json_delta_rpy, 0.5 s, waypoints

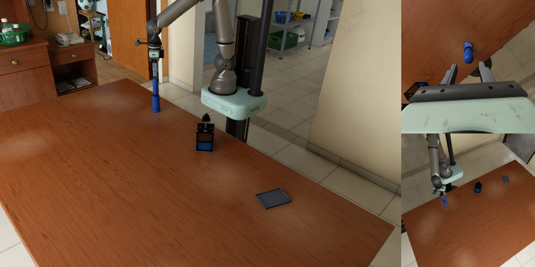R 369 -179 229, 1 0 -100, -66 -75 0, 52. Base. Camera 1305 1117 848, -60 -60 -53, -73 69 4

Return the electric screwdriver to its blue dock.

{"arm": {"position": {"x": -0.1, "y": 0.0, "z": 17.6}, "rotation": {"roll": -0.3, "pitch": -0.2, "yaw": 0.0}}, "base": {"forward": 0.0, "left": -0.3, "turn_left": 0.0}}
